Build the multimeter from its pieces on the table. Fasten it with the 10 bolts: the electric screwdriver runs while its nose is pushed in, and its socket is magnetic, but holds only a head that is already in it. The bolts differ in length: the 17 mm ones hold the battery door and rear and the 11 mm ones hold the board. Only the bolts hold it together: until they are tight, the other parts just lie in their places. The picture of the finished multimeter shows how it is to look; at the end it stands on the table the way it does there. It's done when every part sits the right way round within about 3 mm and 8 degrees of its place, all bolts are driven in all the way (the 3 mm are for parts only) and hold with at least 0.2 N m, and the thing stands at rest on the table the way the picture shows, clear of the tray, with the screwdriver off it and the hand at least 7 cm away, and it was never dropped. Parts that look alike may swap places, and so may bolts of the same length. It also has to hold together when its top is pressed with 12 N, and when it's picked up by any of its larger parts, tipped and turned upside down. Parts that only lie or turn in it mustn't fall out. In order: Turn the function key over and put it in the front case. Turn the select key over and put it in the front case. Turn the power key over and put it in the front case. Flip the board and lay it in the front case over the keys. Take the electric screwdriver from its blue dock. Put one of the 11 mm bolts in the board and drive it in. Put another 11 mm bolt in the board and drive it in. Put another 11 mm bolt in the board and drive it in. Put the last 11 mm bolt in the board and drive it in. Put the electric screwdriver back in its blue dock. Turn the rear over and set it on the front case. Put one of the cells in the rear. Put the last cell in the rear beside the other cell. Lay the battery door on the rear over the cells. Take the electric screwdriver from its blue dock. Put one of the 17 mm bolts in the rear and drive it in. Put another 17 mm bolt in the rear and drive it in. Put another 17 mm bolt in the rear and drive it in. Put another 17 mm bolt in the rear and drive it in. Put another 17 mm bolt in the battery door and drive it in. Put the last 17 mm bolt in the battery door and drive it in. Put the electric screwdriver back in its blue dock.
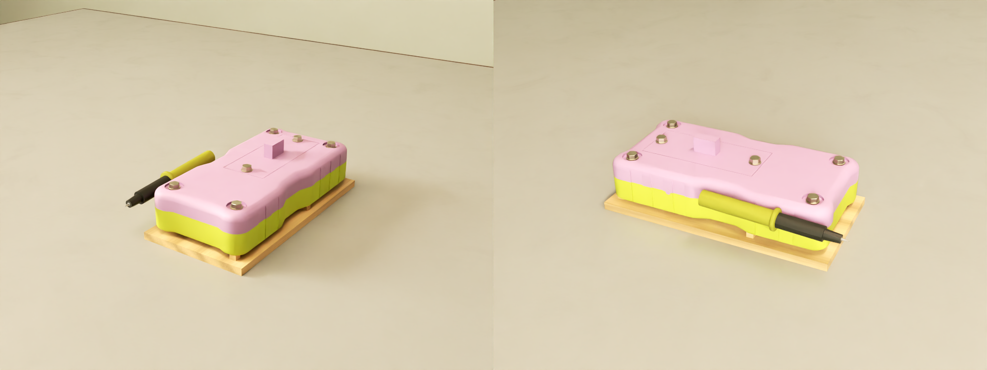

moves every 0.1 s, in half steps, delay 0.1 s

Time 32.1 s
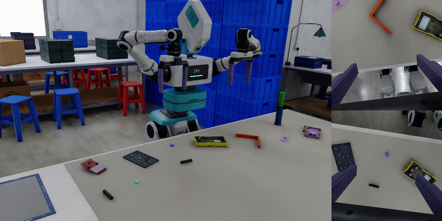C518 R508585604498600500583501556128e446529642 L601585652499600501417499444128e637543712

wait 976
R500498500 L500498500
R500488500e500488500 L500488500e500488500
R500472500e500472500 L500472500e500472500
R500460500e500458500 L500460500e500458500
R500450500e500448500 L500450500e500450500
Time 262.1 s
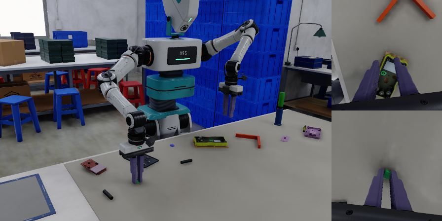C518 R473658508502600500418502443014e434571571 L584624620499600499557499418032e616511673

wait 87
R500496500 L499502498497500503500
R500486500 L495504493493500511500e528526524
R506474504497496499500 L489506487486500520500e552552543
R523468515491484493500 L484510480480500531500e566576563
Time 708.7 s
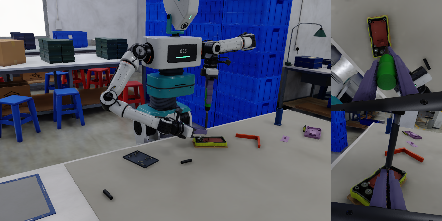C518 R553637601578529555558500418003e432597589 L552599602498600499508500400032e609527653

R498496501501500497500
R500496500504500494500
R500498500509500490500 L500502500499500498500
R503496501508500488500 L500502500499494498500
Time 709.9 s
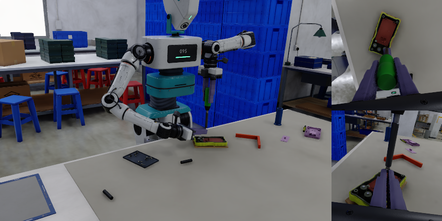C518 R554637601580520557558500418003e433600592 L552599601499600499560499420032e608525653

L500504500500440500500
R500498500501500497500 L500504500500446500500e496486501
L500502500500454500500
L500502500500474500500
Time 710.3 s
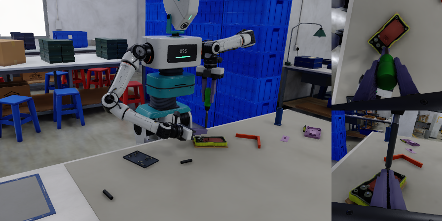C518 R554637601580519557558500418003e433600592 L553599600500600498588499453032e607522654

R500498500 L500502500500498500500
R500496500 L501502502500512500500
L501502502500516500500
R500494500 L501502502500512500500
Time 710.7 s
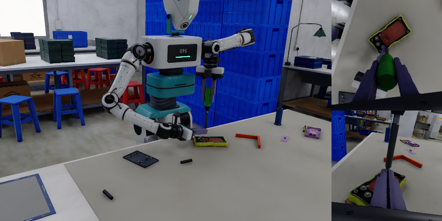C518 R554637601580519557558500418003e433600592 L553599600500600498591499459032e607522654

hold
hold
hold
L500504500
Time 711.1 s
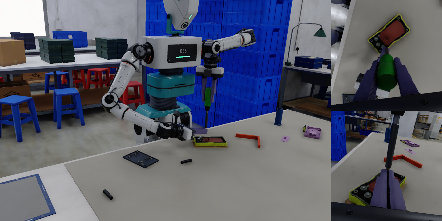C518 R554636601580519557558499418003e433600592 L553599601500600498589499455032e607522654

hold
hold
hold
hold
hold
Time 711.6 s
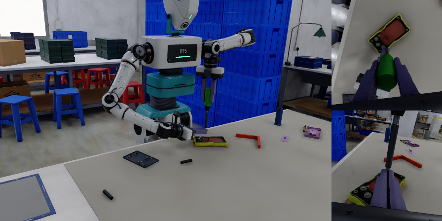C518 R554636601580519557558499418003e433600592 L553599600500600498589499455032e607522654

hold
hold
hold
hold
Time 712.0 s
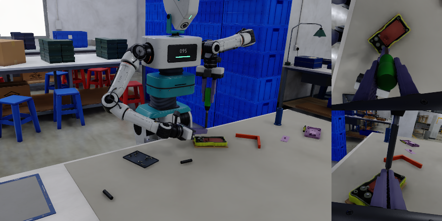C518 R554636601580519557558499418003e433600592 L553599600500600498589499455032e607522654

hold
hold
hold
hold
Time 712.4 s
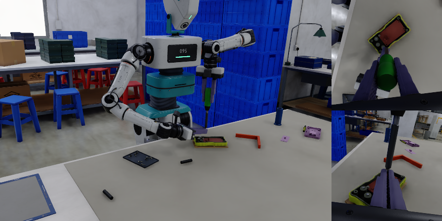C518 R554636601580519557558499418002e433600592 L553599600500600498589499455032e607522654

hold
hold
hold
hold
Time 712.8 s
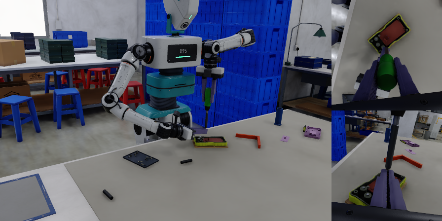C518 R554636601580519557558499418003e433600592 L553599600500600498589499455032e607522654

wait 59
R500500500
R500504500
R497510499
R497514497
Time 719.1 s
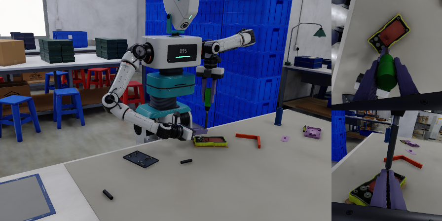C518 R554637602580518557558499419003e434600592 L553599601500600498589499455032e607522654

R493518494
R493518492
R495516491
R497510493
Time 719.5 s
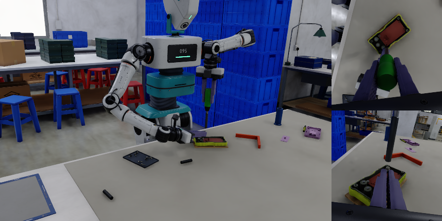C518 R553640600580518557558499418003e434601593 L553600601500600498589499455032e607522654

hold
hold
R498502501
hold
hold
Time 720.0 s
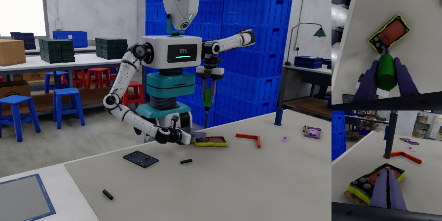C518 R552641599580518557558499418003e435602593 L553600601500600498589499454032e607522654

hold
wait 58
R501498502499500503500
R501494504496500506500
R503490503493500511500
